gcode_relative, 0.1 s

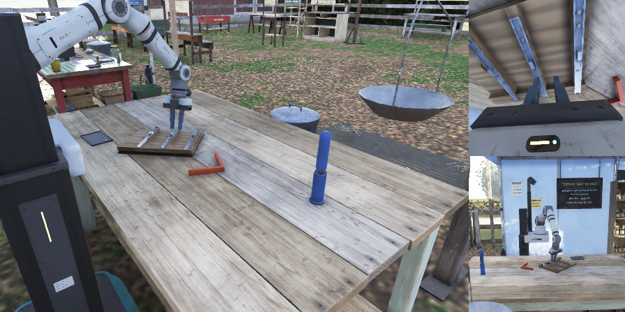R 196 -570 87, -14 24 -96, -79 -61 -4, 25. Base. Camera -992 23 578, 72 -54 -44, -61 -80 0

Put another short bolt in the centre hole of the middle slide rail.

G91 G1 X14.2 Y13.9 Z2.3 A3.0 B2.0 C-2.4 S24.7
